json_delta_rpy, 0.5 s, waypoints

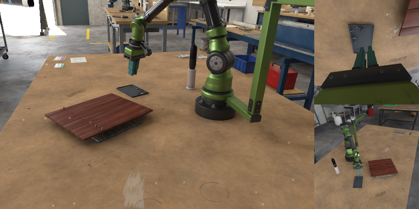R 307 -263 111, 12 -16 -98, 80 60 -1, 11. Camera 472 911 459, -22 -89 -40, -97 23 2

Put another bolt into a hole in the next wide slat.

{"arm": {"position": {"x": -16.4, "y": -42.8, "z": 7.6}, "rotation": {"roll": -18.3, "pitch": -13.7, "yaw": -20.4}}}
